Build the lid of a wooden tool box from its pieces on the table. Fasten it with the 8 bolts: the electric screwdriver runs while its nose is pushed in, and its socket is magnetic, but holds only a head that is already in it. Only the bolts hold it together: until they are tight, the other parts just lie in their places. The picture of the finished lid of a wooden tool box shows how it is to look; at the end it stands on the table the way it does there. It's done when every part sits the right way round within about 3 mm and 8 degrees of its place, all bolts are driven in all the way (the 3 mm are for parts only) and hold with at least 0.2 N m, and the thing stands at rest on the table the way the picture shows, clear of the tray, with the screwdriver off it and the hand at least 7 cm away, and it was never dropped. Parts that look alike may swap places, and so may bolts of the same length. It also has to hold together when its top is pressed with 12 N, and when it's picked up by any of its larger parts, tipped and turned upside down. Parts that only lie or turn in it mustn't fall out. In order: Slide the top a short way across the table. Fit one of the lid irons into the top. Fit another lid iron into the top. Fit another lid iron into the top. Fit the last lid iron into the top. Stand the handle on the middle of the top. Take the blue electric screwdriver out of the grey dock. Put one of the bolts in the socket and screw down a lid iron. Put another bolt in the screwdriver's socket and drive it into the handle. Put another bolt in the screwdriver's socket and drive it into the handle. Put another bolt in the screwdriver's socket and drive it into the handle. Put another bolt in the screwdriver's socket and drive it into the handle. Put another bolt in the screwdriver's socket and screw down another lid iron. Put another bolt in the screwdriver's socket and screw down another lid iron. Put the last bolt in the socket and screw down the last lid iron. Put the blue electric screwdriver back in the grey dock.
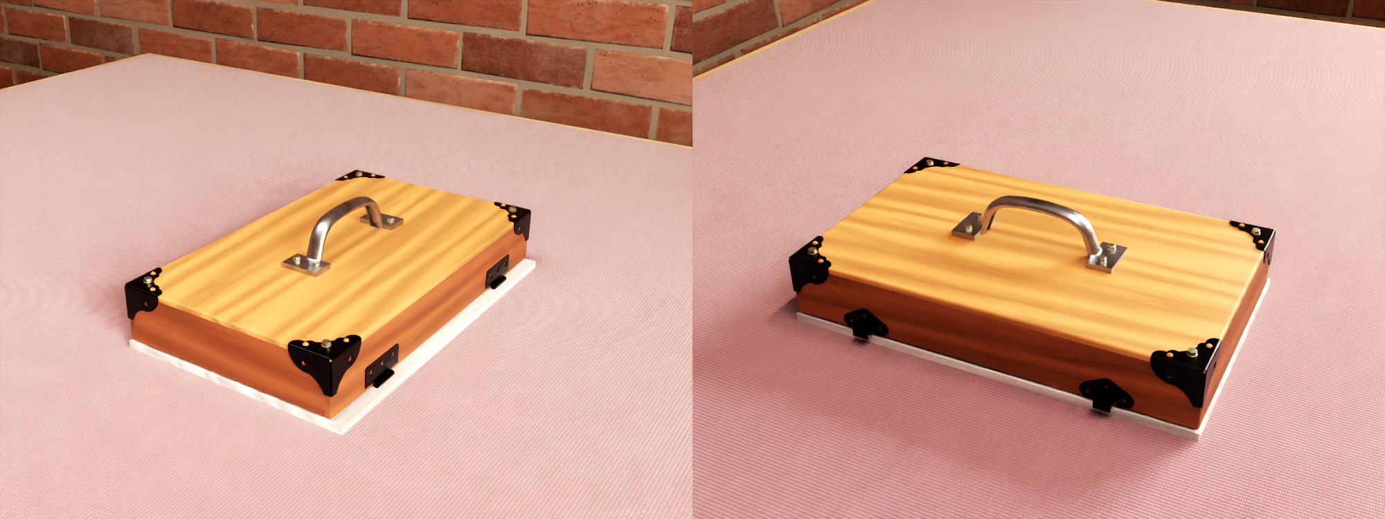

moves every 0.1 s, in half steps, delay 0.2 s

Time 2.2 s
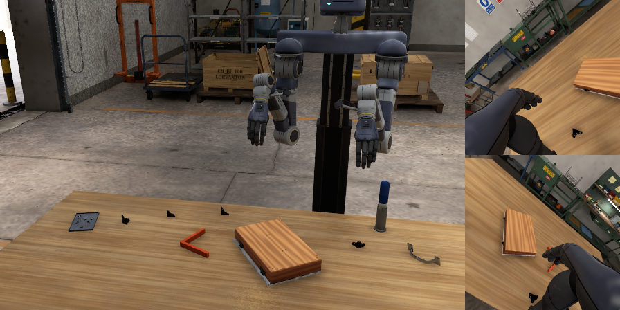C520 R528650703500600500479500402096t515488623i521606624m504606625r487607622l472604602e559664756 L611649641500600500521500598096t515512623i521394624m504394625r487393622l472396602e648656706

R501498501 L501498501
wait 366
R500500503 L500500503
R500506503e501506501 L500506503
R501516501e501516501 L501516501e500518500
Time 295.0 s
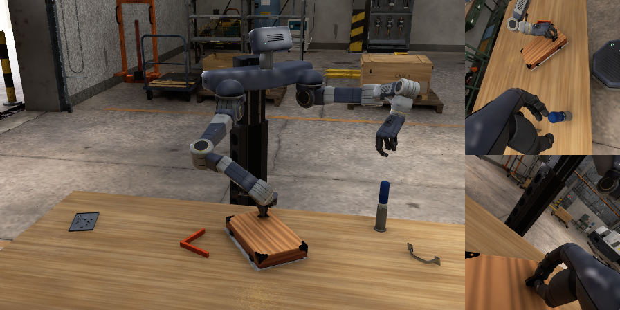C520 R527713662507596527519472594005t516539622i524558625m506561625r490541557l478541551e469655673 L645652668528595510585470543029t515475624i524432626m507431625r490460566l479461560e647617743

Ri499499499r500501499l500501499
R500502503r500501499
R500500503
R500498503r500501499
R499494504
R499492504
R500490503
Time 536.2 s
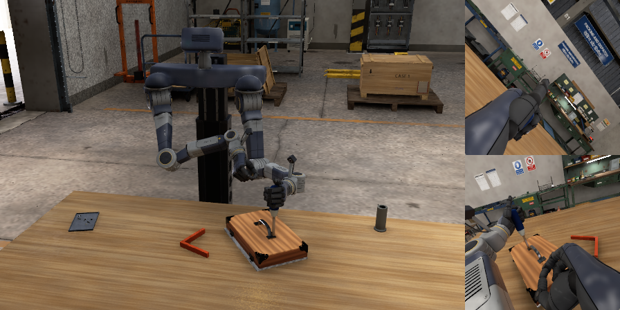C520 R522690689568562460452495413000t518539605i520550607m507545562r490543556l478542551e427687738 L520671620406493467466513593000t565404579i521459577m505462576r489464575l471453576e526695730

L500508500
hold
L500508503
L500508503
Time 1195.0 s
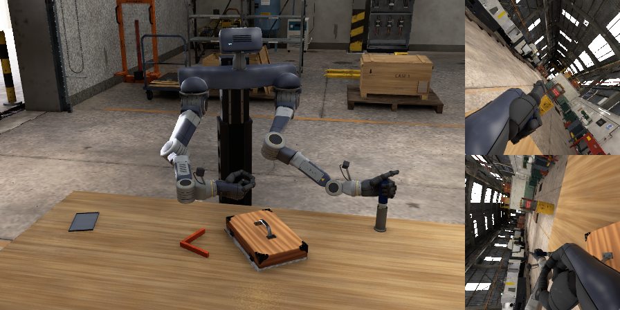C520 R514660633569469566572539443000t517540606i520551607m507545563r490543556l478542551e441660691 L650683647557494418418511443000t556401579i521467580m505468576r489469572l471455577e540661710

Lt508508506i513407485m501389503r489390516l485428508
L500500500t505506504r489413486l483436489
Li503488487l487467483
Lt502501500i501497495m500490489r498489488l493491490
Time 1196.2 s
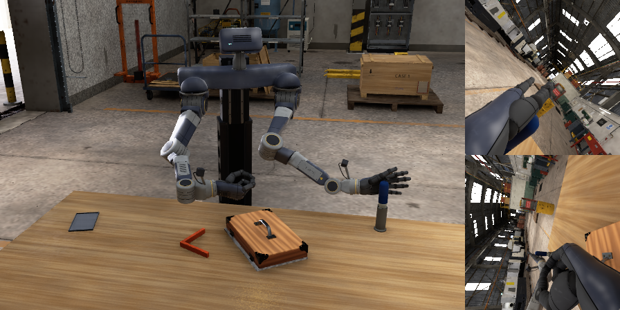C520 R514660633569469566572539443000t517540606i520551607m507545563r490543556l478542551e441660691 L649683654557495418418511443049t569412587i534354593m506343598r477352593l450376582e536663712

L495498563
L496500555e478528531
L497500546
L498498536
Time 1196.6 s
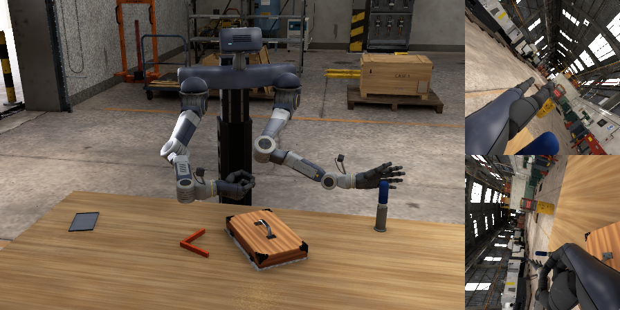C520 R514660633569469566572539443000t517540606i520551607m507545563r490543556l478542551e441660691 L648683666557495418418511443049t569412587i534354593m506343598r477352593l450376582e530669719

L497498524
L499500513
hold
hold
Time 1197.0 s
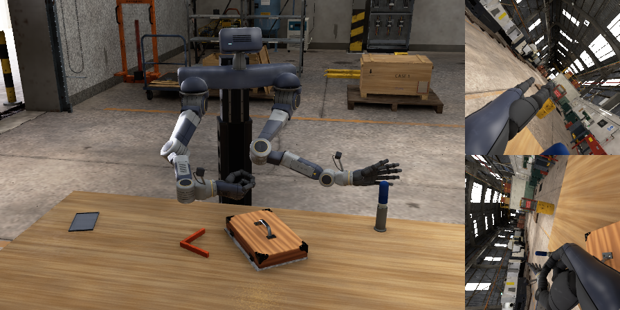C520 R514660633569469566572539443000t517540606i520551607m507545563r490543556l478542551e441660691 L648683672557495418418511443049t569412587i534354593m506343598r477352593l450376582e527672722

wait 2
Rt501502499i500499499m500500501r500500501l500500501
Rt500493501i499509501m500499505r500498503l501498504
Rt499484502i497520501m499500507r500498505l501497507
Rt499480501i497521501m499499507r500498508l500498504
Rt499487499i498515500m500500506l500499502
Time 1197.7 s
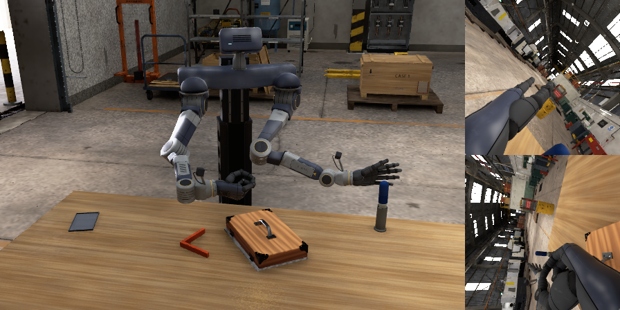C520 R514660633569469566572539443002t517534606i518559607m507544567r490541559l479540554e441660691 L648683672557494418419511443049t569412587i534354593m506343598r477352593l450376582e528672722

Rt499492500i499507500m500499505r500500504l500500502
Rt500497500r500500502
hold
Rl500500502
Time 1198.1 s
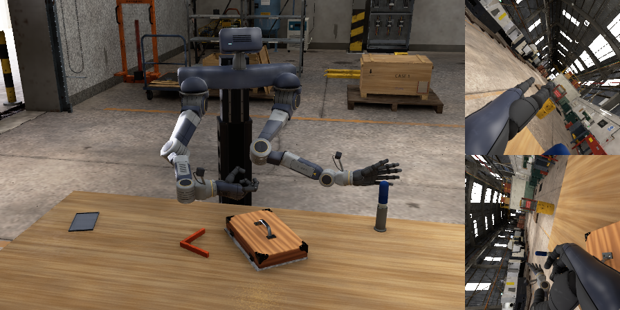C520 R514660633569469566572539443024t516520607i516574608m506543574r490540565l479539558e441660691 L648683672557494418419511443049t569412587i534354593m506343598r477352593l450376582e528672722

hold
hold
hold
hold
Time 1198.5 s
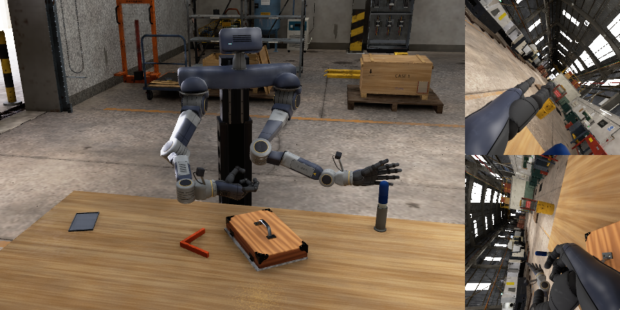C520 R514660633569469566572539443024t517520606i516574608m506543574r490540566l478539560e441660691 L648683672557494418419511443049t569412587i534354593m506343598r477352593l450376582e528672722

hold
hold
hold
hold
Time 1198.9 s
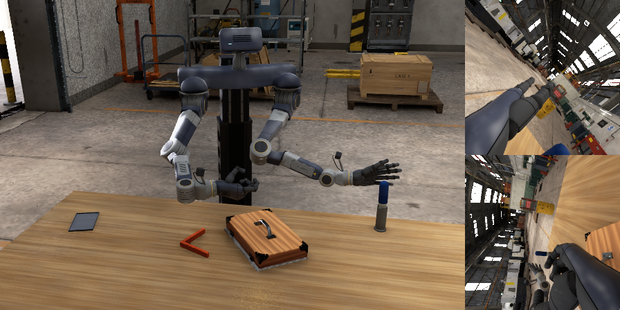C520 R514660633569469566572539443024t517520606i516574608m506543574r490540566l478539560e441660691 L648683672557494418419511443049t569412587i534354593m506343598r477352593l450376582e528672722

done
